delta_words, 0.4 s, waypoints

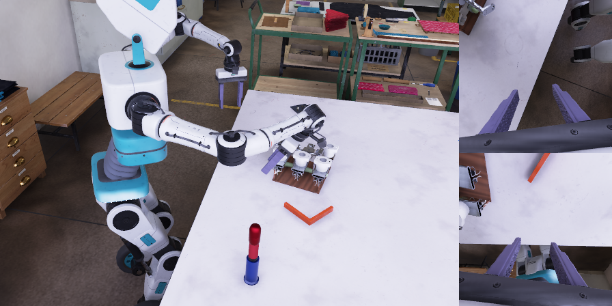R 161 839 1205, -46 87 19, -38 0 -92, 62. L 24 840 1670, -1 100 -1, -95 -1 -30, 72. Base. Camera 1041, 1 55 83, 100 -2 0

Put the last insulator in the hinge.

R right 4 away 13 ccw 2 L left 8 away 10 ccw 1 B553495392
